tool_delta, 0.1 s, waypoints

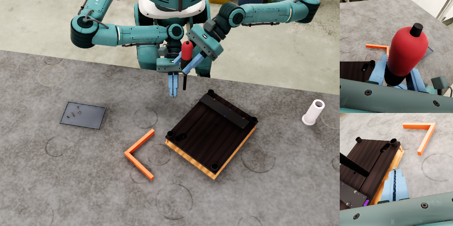R 17 970 705, 0 54 -84, -98 17 10, 2. L 41 803 689, -70 50 -52, -59 0 80, 34. Base. Camera 1830, 0 84 54, 100 0 0

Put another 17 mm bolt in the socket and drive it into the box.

R495466491510507472498 L495500501499500499476 B500500500
